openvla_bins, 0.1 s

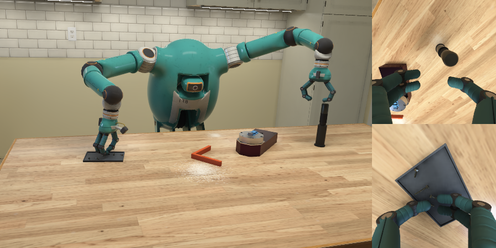R -312 113 1421, -17 95 28, -41 19 -89, 10, tips 0 -14 129, 12 13 130, -12 13 130. L 567 -98 1582, -5 97 22, 83 17 -54, 47, tips 0 32 129, 12 -31 131, -12 -32 131. Base. Camera 527, 4 -96 -28

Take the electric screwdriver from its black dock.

128 128 128 128 128 128 21 128 128 128 128 128 128 128 128 128 138 129 131 127 128 127 95 128 128 128 128 128 128 128 128 128 128 128 128
